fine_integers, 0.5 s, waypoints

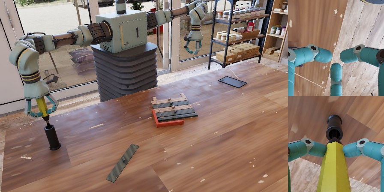R 373 -669 177, 0 2 -100, 97 -25 0, 25, tips 0 -22 132, 18 9 131, -15 11 130. L 369 294 174, 0 0 -100, -88 -47 0, 15, tips 0 15 132, 13 -8 133, -14 -8 133. Base. Camera 1198 -836 654, -67 56 -49, 66 75 -5
37259,-66907,17699,-24749,-19087,-227,2466,0,-2246,13218,1766,914,13113,-1488,1124,13036,36876,29377,17356,26909,-16201,73,1491,0,1530,13231,1342,-758,13261,-1372,-755,13285,0,0,0

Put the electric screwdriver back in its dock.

37208,-66894,15238,-24782,-19168,-108,991,0,-1334,12679,758,149,12316,-642,410,12330,36864,29462,17336,26893,-16194,90,1491,0,1530,13231,1342,-758,13261,-1372,-755,13285,0,0,0
